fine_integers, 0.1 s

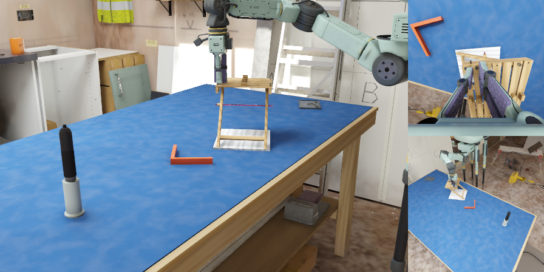R 732 271 226, -3 -2 -100, 39 -92 0, 12. Base. Camera -122 1554 529, 56 -77 -32, -81 -58 -1
73234,27132,22615,30681,6176,-586,1196,0,0,0

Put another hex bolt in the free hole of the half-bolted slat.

73358,26931,22600,29356,10671,-540,1149,7,11,0
